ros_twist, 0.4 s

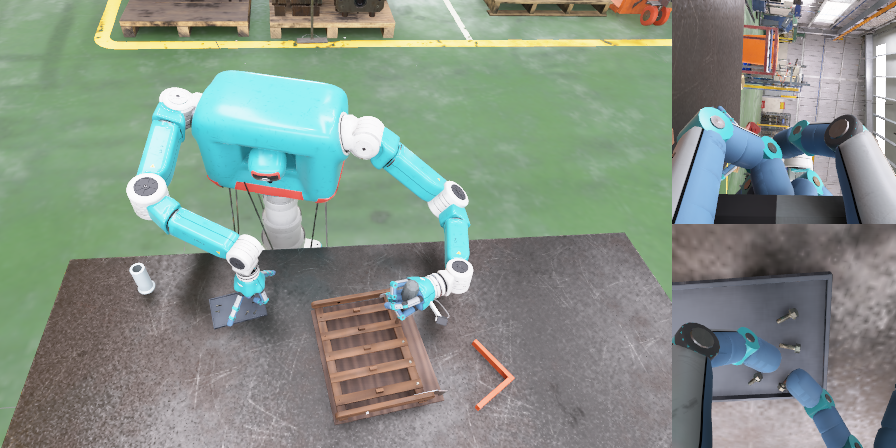R 448 42 24, 1 0 -100, 35 94 0, 10, tips 0 -12 111, 96 0 108, 0 12 111, -96 0 109. L 490 403 183, 59 -81 0, 62 45 64, 0, tips 0 -1 113, 6 0 78, 0 -11 77, -8 0 77. Base. Camera 1047 340 1105, -65 -8 -76, -18 98 4

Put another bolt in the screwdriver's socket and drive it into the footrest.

right_twist: {linear: {x: 0.000, y: 0.000, z: 0.000}, angular: {x: 0.00, y: 0.00, z: 0.00}}
right_gripper: {position: 0.010}
right_thumb: {thumb_x: 0.000, thumb_y: 0.000, thumb_z: 0.000}
right_index: {index_x: 0.000, index_y: 0.000, index_z: 0.000}
right_middle: {middle_x: 0.000, middle_y: 0.000, middle_z: 0.000}
right_ring: {ring_x: 0.000, ring_y: 0.000, ring_z: 0.000}
left_twist: {linear: {x: 0.043, y: 0.029, z: -0.005}, angular: {x: -0.21, y: 0.29, z: 0.01}}
left_gripper: {position: 0.000}
left_thumb: {thumb_x: 0.000, thumb_y: 0.000, thumb_z: 0.000}
left_index: {index_x: 0.000, index_y: 0.000, index_z: 0.000}
left_middle: {middle_x: 0.000, middle_y: 0.000, middle_z: 0.000}
left_ring: {ring_x: 0.000, ring_y: 0.000, ring_z: 0.000}
cmd_vel: {linear: {x: 0.000, y: 0.000}, angular: {z: 0.000}}
